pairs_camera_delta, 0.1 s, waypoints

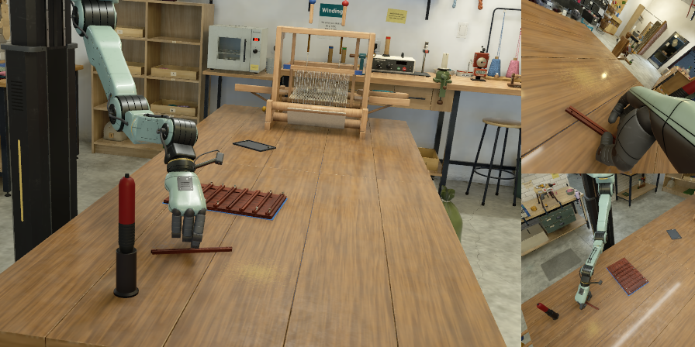R -157 162 1380, -7 96 28, 24 29 -93, 10, tips 23 36 127, 24 78 128, 8 52 84, -14 48 75. Base. Camera 566, 7 -96 -28

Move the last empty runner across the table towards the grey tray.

position x=+0 y=+0 z=+1 rotation rx=+0.2 ry=-0.5 rz=+0.2 grip=-4 thumb thumb_x=+0 thumb_y=+2 thumb_z=+0 index index_x=+0 index_y=-3 index_z=+0 middle middle_x=+0 middle_y=+0 middle_z=-4 ring ring_x=+0 ring_y=+0 ring_z=-3 | base forward=+1 left=+0 turn_left=+0.0
